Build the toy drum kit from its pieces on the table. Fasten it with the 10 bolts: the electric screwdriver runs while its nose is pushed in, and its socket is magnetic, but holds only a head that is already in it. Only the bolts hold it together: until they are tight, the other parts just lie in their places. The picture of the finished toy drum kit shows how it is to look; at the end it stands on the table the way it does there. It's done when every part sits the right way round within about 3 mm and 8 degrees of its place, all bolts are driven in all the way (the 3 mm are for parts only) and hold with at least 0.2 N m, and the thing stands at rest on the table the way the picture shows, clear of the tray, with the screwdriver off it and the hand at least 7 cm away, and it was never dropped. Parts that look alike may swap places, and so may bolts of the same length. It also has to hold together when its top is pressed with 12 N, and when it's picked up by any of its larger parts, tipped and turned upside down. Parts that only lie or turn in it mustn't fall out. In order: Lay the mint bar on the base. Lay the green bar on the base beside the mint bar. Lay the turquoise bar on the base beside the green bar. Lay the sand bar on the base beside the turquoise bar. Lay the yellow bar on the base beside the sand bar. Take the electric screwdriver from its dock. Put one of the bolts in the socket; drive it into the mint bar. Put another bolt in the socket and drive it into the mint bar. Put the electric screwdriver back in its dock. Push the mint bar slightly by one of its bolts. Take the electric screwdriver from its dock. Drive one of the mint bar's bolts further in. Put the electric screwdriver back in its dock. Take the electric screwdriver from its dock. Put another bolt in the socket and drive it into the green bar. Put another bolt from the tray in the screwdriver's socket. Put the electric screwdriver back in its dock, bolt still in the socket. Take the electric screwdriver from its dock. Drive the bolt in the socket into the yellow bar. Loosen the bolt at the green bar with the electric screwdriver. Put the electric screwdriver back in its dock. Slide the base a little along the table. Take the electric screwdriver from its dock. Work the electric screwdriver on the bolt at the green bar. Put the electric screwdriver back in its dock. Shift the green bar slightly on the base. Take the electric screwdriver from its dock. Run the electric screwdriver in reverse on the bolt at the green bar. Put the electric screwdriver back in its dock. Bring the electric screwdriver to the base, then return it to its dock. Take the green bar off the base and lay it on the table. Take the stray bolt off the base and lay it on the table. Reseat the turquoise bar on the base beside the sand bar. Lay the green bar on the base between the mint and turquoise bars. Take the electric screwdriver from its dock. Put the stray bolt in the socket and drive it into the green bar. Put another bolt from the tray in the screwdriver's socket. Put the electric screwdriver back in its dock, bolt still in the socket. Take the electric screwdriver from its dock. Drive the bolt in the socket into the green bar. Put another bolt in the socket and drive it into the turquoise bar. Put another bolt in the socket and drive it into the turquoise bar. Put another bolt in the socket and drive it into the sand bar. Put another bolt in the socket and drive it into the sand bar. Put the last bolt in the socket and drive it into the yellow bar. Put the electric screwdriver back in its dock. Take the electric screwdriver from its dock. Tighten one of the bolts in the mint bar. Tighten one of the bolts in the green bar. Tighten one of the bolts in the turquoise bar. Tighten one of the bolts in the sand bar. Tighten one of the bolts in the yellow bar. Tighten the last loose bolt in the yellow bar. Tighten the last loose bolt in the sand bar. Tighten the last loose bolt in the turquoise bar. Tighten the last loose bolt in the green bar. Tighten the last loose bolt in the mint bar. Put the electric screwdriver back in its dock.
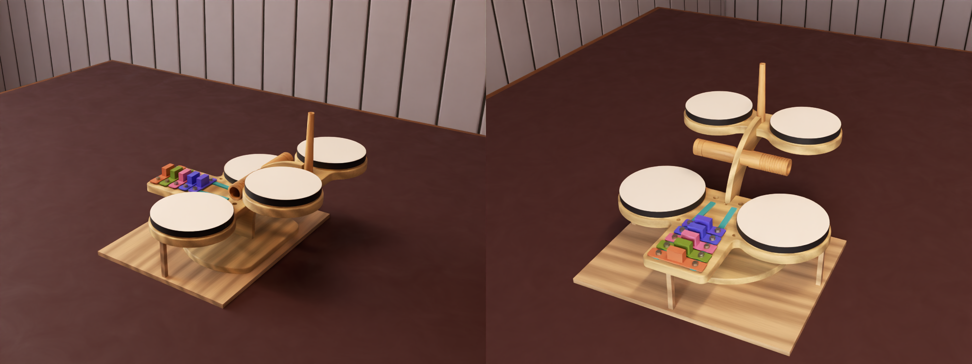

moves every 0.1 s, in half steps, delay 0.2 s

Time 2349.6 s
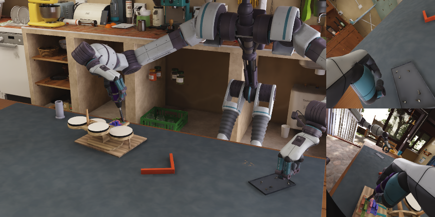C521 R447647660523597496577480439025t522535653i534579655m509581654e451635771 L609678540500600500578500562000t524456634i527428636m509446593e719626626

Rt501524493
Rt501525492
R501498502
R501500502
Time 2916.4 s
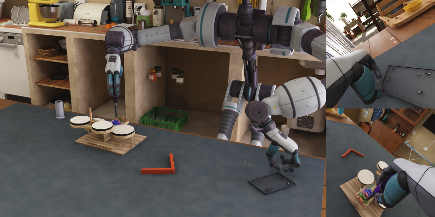C521 R444642669500600493489493401025t523536653i534579654m510582654e452610811 L614689571501600496407502537000t524455633i527428636m509446593e692597603

hold
hold
Rm500483493
Rt501528491i498490498
Re503516498
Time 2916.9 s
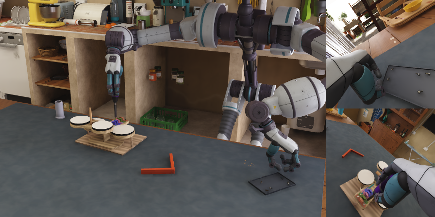C521 R444642669500600493489493401024t523536653i534579654m508581653e452610811 L614689571501600496407503537000t524455633i527428636m509446593e692597603

Re509540492
Rt501527491i498491497e510556486
Rt500526491m499484493e513560483
Rt500524492i499492497e513562480
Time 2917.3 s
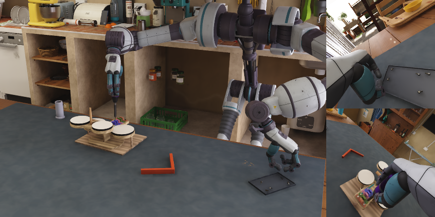C521 R444642669500600493489493401025t523535653i533579655m509582653e454617809 L614689571501600496407503537000t524455633i527428636m509446593e691597603

R502494499e511544484
Rt500525492
hold
Rt501526491
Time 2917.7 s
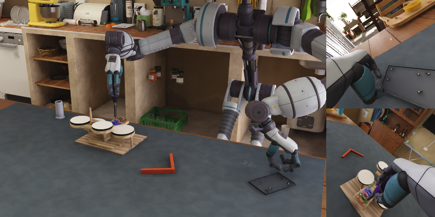C521 R444642669501600492489492401025t523535653i534579654m509582653e456626806 L614689571501600496407503537000t524455633i527428636m509446593e692597603

hold
hold
Ri498491498
Rt500527491m499483493
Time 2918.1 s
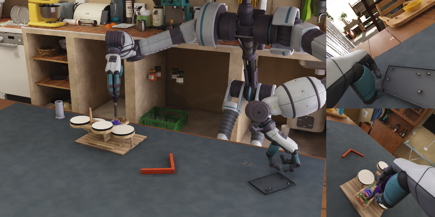C521 R444642669500600493489493401025t523535653i534579654m509582653e456626806 L614689571501600496407503537000t524455633i527428636m509446593e692597603

hold
Rt500526491
hold
Rt500525492i499492497m500484493
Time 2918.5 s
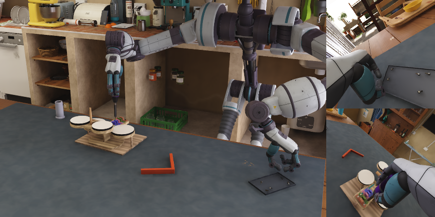C521 R444642669500600493489493401024t523535653i533579655m509582653e456626806 L614689571501600496407503537000t524455633i527428636m509446593e692597603

hold
hold
hold
Rt500526491i498492498
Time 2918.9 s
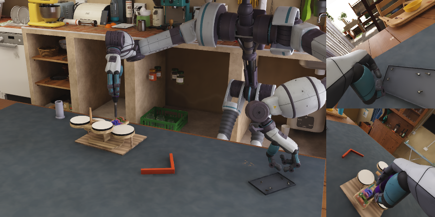C521 R444642669500600493489493401025t523535653i534579654m510582653e456626806 L614689571501600496407503537000t524455633i527428636m509446593e692597603

Rt500527491
hold
hold
R500498500
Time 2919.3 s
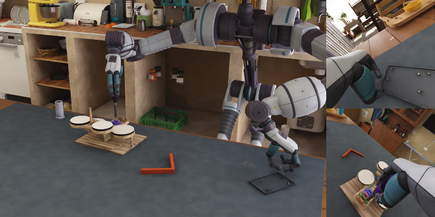C521 R444642669500600493489493401025t523535653i533579654m510582653e456626806 L614689571501600496407503537000t524455633i527428636m509446593e692597603

R498500501t501526491
R497504502
R495512503
R493514504
R495510503
R497504502
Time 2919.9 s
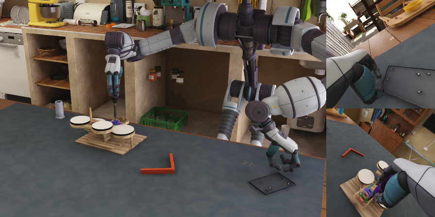C521 R443644670500600493489493401025t523535653i533579654m510582653e457628807 L614689571501600496407502537000t524455633i527428636m509446593e692597603

hold
L500500500
hold
R500504500
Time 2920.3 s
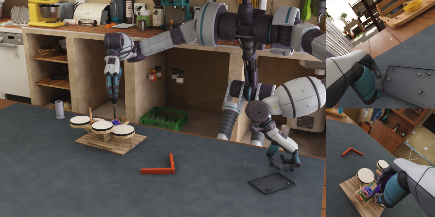C521 R442644670500600492489492401025t523535653i533579654m510582653e457628807 L614689571501600496407502537000t524455633i527428636m509446593e692597603

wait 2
R500502500
R500500500
hold
R500500500
R500498500
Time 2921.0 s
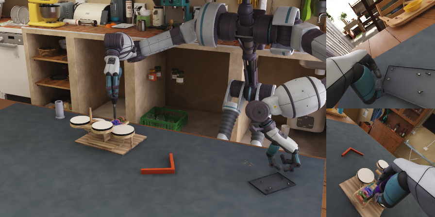C521 R442644670500600492489493401025t523535653i533579654m510582653e457628807 L614689571501600496407502537000t524455633i527428636m509446593e692597603

hold
hold
hold
hold
